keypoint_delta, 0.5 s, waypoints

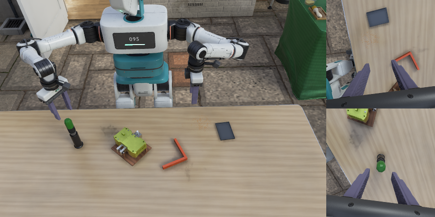R -478 909 802, -2 100 1, -53 0 -85, 60. L 119 899 879, 0 100 0, 4 0 -100, 60. Base. Camera 1173, -2 75 67, 100 3 0

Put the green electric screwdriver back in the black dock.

done
